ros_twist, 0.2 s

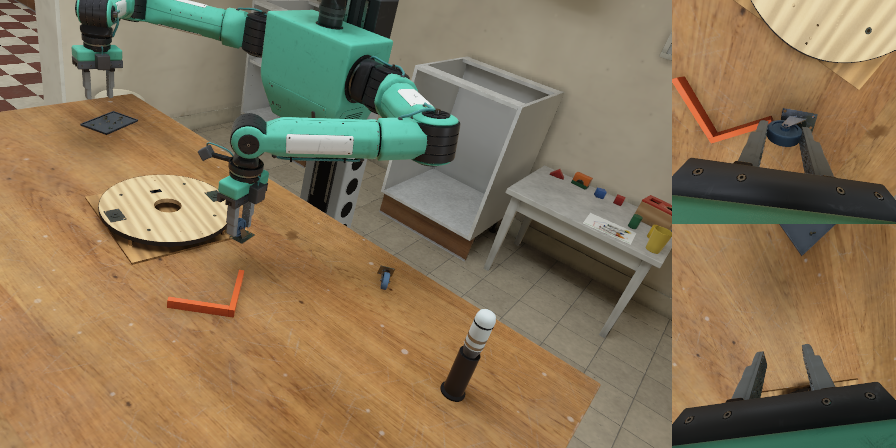R 587 -297 183, 0 1 -100, -98 17 0, 44. L 618 305 114, 0 0 -100, -98 -20 0, 39. Base. Camera 1305 999 752, -71 -47 -52, -63 75 19

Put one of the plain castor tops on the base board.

right_twist: {linear: {x: 0.000, y: 0.000, z: 0.000}, angular: {x: 0.00, y: 0.00, z: 0.00}}
right_gripper: {position: 0.044}
left_twist: {linear: {x: 0.068, y: -0.221, z: 0.000}, angular: {x: -0.01, y: -0.01, z: -0.74}}
left_gripper: {position: 0.029}
cmd_vel: {linear: {x: 0.000, y: 0.000}, angular: {z: 0.00}}
